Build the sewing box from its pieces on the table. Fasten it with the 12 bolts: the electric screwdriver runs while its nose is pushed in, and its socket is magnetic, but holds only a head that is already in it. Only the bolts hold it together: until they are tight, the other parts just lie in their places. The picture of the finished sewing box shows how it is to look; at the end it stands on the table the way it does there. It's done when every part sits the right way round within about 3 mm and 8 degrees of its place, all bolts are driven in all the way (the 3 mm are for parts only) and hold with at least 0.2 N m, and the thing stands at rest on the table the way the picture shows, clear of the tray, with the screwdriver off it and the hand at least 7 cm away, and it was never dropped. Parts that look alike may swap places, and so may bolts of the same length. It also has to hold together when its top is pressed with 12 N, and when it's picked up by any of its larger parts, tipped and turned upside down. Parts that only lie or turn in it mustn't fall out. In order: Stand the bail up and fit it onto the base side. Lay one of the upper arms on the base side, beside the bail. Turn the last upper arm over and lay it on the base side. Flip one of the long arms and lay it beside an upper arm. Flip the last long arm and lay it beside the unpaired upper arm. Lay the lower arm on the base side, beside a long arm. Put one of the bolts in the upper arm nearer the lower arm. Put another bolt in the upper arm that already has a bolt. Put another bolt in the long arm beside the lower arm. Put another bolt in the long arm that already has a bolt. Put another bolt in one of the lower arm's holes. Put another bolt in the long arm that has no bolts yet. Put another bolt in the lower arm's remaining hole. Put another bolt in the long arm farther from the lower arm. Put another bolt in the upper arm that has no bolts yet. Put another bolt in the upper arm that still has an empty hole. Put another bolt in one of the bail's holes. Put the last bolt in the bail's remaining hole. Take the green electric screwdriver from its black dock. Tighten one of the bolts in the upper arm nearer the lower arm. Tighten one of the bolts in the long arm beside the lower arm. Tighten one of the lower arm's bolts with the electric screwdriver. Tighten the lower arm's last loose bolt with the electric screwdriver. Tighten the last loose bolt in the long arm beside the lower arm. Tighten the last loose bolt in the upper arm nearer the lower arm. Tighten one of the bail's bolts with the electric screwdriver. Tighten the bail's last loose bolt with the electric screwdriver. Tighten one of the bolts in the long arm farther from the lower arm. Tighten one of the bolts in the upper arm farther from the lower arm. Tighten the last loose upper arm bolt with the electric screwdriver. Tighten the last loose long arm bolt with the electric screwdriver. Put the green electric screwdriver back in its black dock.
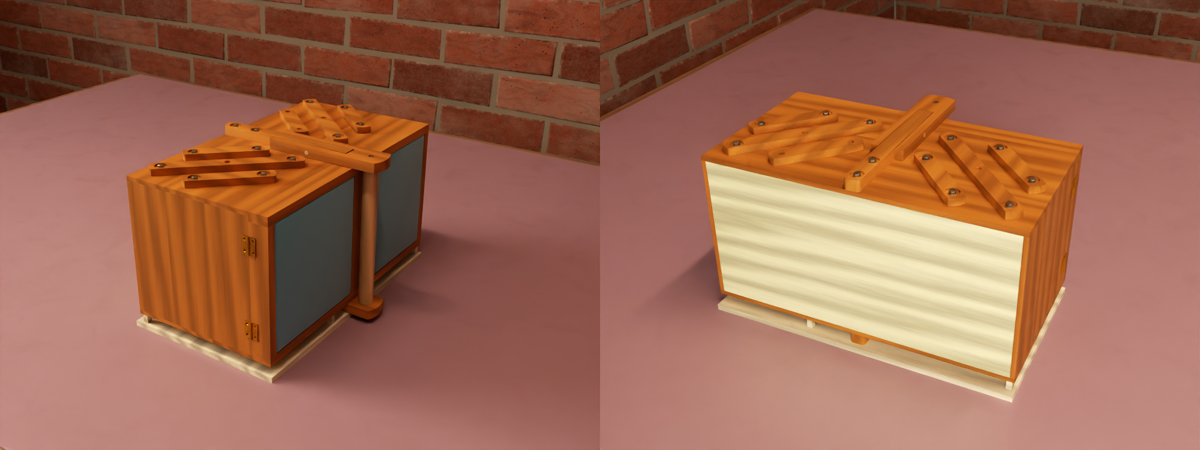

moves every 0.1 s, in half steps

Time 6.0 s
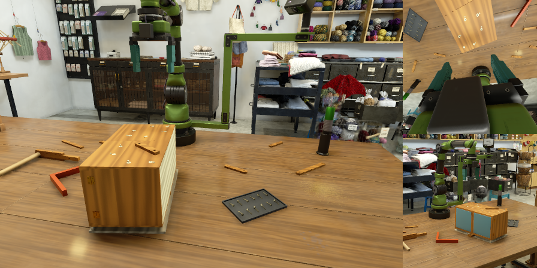C520 R466518431500600500402500519094e472471508

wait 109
R497498499500500500460
R478488499500500500460
R455480498501500502460
R431496496
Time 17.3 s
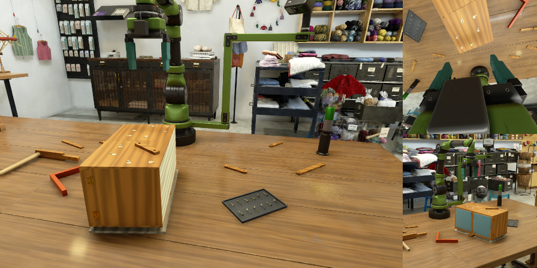C520 R463516431500600500402500519092e472471507

R412520496499502503460
R404536498499506503500
R406540501502514503500
R408544505502524503500
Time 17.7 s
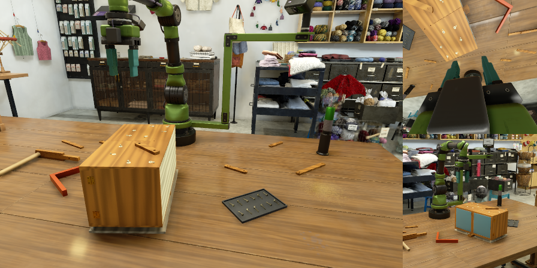C520 R442521431498600500403498524050e469472503

R410546508499532503500
R410548513499538503500
R412550516501540502500
R413550518501542502500
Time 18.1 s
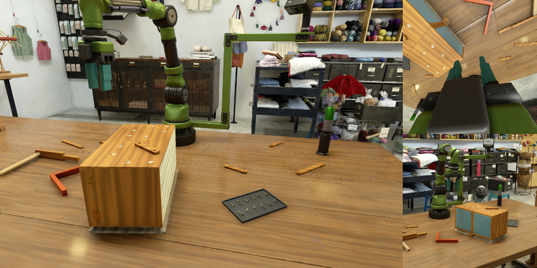C520 R423532433497600502413497549044e465473498

R414550520501542502500
R415552524501542502500
R416552526501544502500
R418552529499546503500
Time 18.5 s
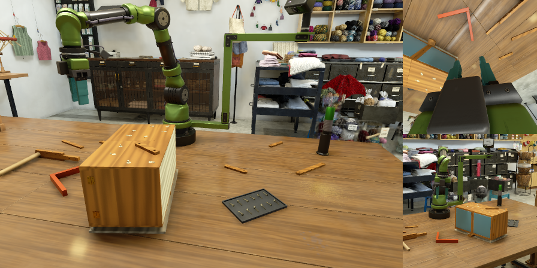C520 R404543438497600504433496574044e459476492

R420554530499546503500
R421554532500544500500
R422554533500546500500
R426558536501546502500
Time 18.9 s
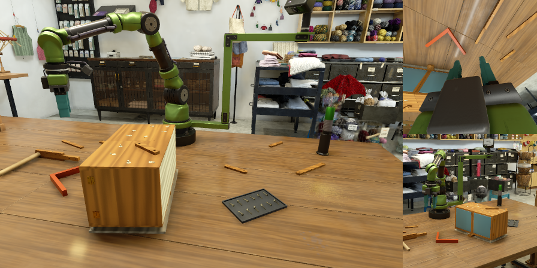C520 R387555445499600504463495593044e450481485

R430560538501548502500
R431562540498548501500
R433564539498548501500
R437568539500550500500
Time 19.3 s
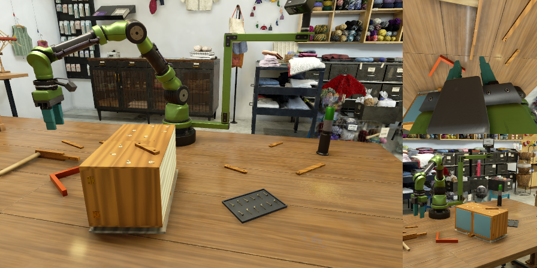C520 R374567453500600505493495600044e440488480

R443568538501548502500
R458564531501536502500
R474556520498520501500
R489532509
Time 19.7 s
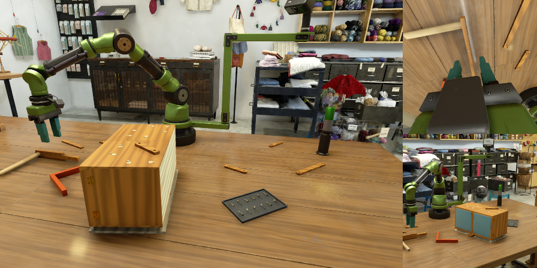C520 R363581460501600505524495597044e431496477

R498510501
hold
hold
R500500500
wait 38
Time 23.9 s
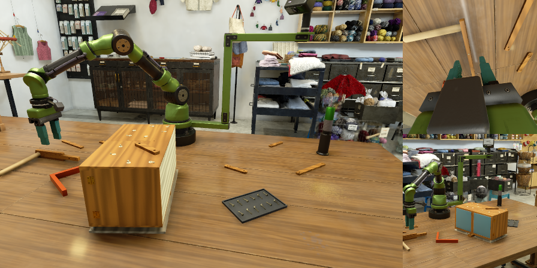C520 R362584460501600504525496597044e430496477

R500504500500500500480
R502512499
R502524499
R503534498
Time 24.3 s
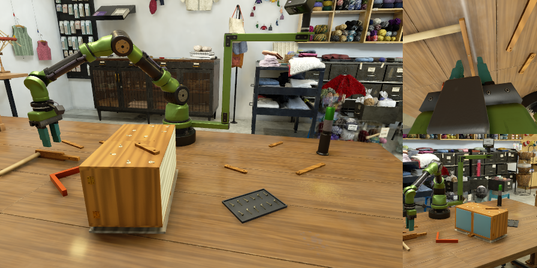C520 R362587460501600504525496597027e430497477

R504540500
R503540498
R502536499
R501528502
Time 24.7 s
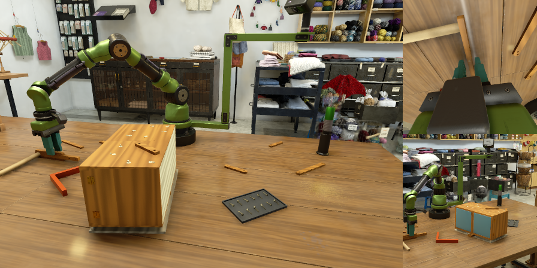C520 R363595460501600504525496597024e428500475

R501520502
R500516500
R500512500
R498508501
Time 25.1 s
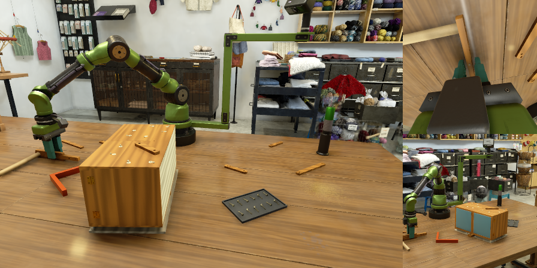C520 R363599460501600504525496597024e427502475

R499506503
R500502500
hold
R500500500502500499476
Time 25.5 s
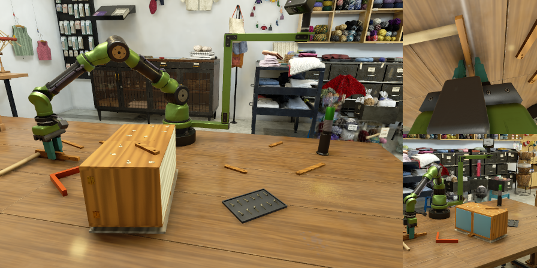C520 R363599460501600504525496597024e427502474

R500500500
hold
hold
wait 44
R511486503
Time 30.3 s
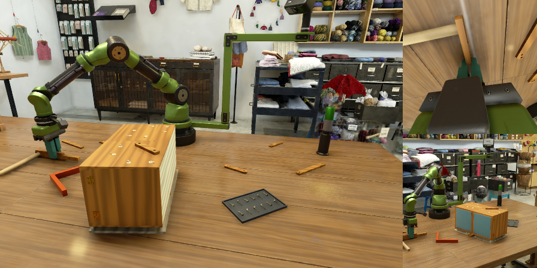C520 R363599460502600505525495597010e427502474

R527466510
R549462518
R572474525
R578492527
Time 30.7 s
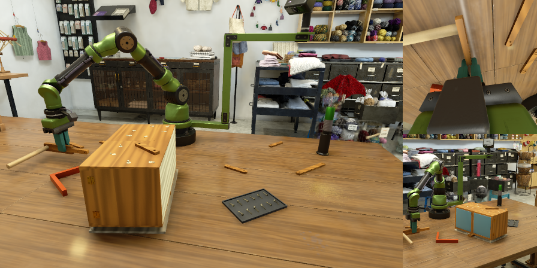C520 R371593463501600505525495597010e435493477

R567510524
R547522517
R526526508
R511520503
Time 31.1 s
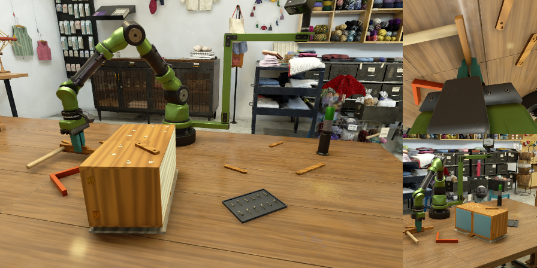C520 R384596467501600505525495597010e440489479

R503510501
hold
R500500500
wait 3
R500502500
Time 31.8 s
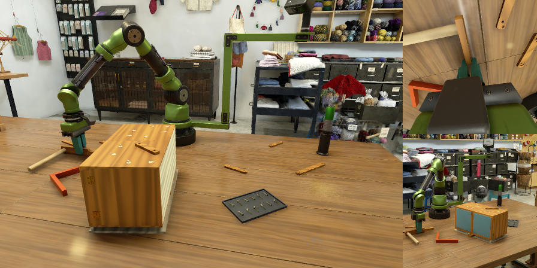C520 R384598468502600505525495597010e440489479

R502506499
R503508501
R501506502
hold
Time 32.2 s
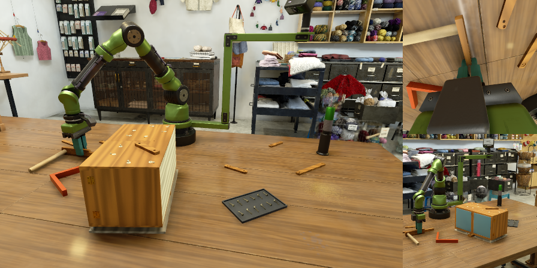C520 R384599468502600505525495597010e439489478

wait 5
R500502500500500500526
hold
hold
hold
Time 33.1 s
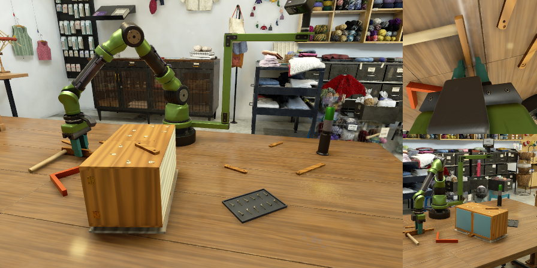C520 R384599468502600505525495597034e439490478

R500500500
hold
R500496500
R499476498
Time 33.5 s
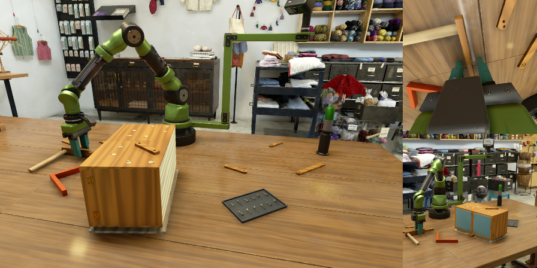C520 R385599468502600505525495597036e439490478

R499456498
R499448498
R500454500
R500472500
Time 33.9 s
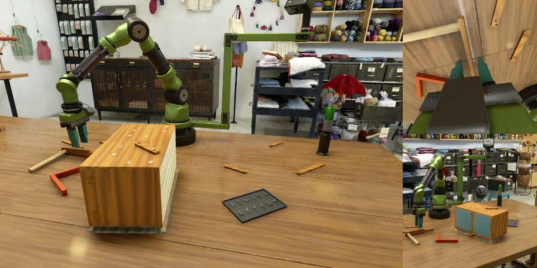C520 R384588467501600505525495597036e443485482

R499490498
hold
hold
hold
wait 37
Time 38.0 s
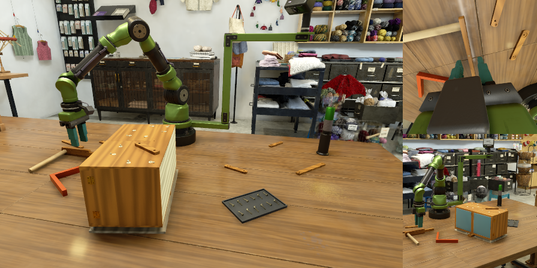C520 R384588467502600505525495597036e444485482

R498494501499500498508
R489476504499500494500
R476460507496500486500
R462460510494502478500
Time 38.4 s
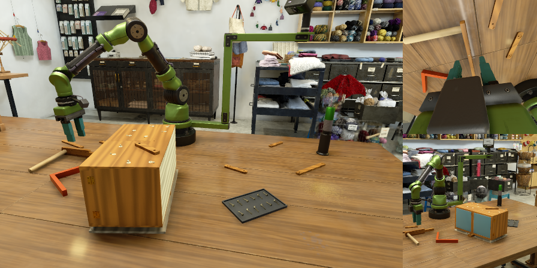C520 R381582468509600503525495597044e442485483

R452468514492502474500
R448476514491502473500
R447482512492502470500
R449492511492502470500
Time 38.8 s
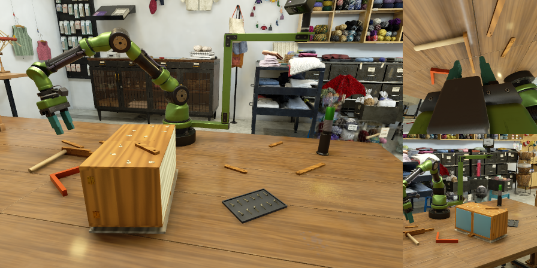C520 R369577471530595497525495597044e427494485

R455504510493502472500
R467520507494502478500
R480526505496500486500
R490516503498500492500
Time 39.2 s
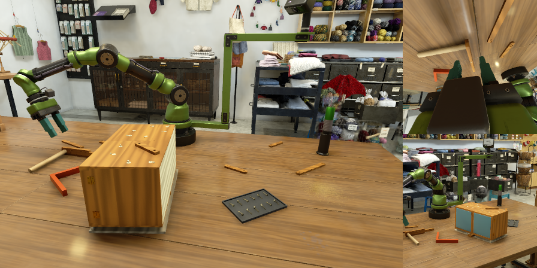C520 R363581473543590494525495597044e413508488

hold
R500500500
hold
hold
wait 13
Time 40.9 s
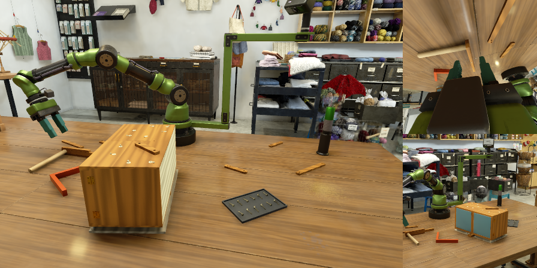C520 R363581473544590493525495597044e412509488

R500504500500500500480
R500514500
R502526499
R502536499
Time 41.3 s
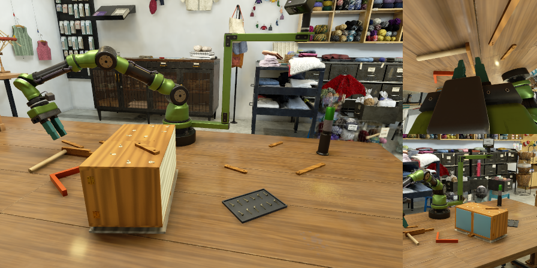C520 R363585473544590493525495597024e412510488

R502540499
R502540499
R504534500
R506526499
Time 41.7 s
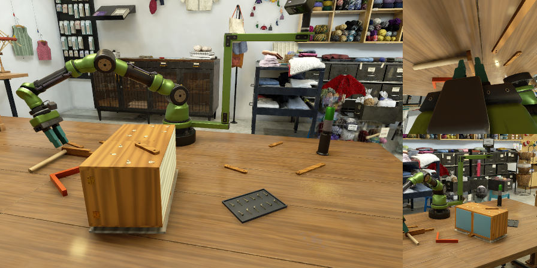C520 R364593473544590493525495597024e410513487

R506520499
R506514499
R506510499
R504506500
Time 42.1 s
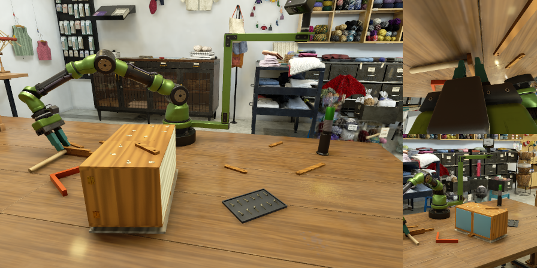C520 R365596473544590493525495597024e411513486

R503504501
hold
hold
R500500500500500500476
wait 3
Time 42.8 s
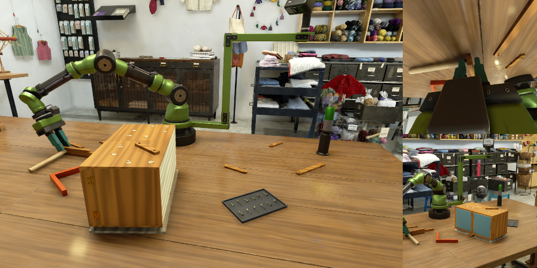C520 R365596473544590493525495597016e411513486

hold
hold
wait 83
R503490498500502500500
R515468494501508497500
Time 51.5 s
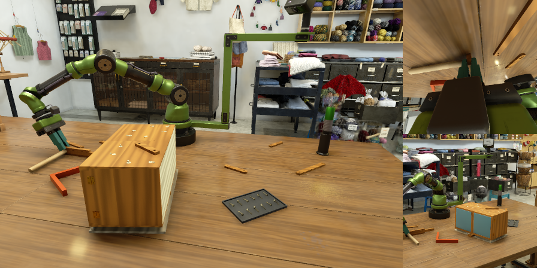C520 R366596473544590493526495597009e411513486

R531446486503516489500
R548438479506530478500
R562438476508540470500
R570440473508542465500
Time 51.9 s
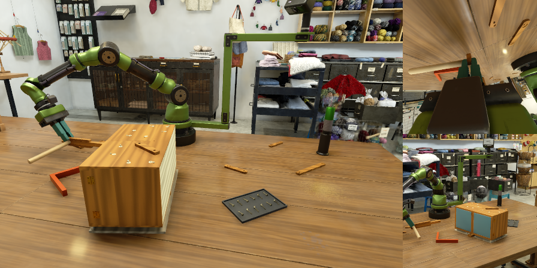C520 R375583469553584486544487589009e416505486

R574442471509540464500
R575444473513538462500
R575446473515536461500
R575448473516536460500
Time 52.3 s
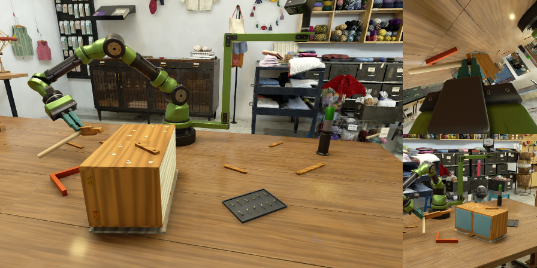C520 R389573464566571477559469574009e422498486

R577450474518532459500
R577452474520530458500
R577454476522528457500
R576454479522526457500
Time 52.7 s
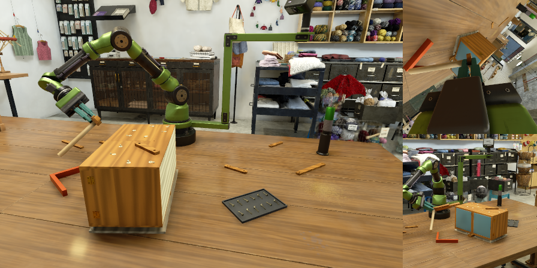C520 R408561457579551467561438550009e429492486

R574458480522524455500
R572462481524520454500
R571464482524518454500e519482510
R569468483525516455500e515482519
